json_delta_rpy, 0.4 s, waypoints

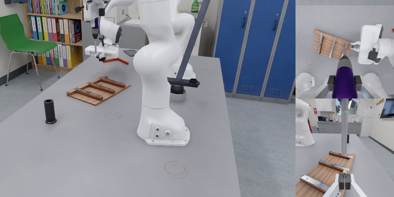R 481 -119 149, 0 99 -13, 100 0 2, 2. L 477 -75 344, 0 0 -100, 0 -100 0, 35. Camera -71 1325 632, 15 -89 -44, -98 -19 5

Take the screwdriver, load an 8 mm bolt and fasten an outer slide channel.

{"right": {"position": {"x": -0.1, "y": 30.8, "z": -0.7}, "rotation": {"roll": 1.0, "pitch": 1.6, "yaw": -0.4}, "grip": 0.00}, "left": {"position": {"x": 0.1, "y": 0.6, "z": 0.9}, "rotation": {"roll": -0.2, "pitch": 0.0, "yaw": 0.2}, "grip": 0.00}}
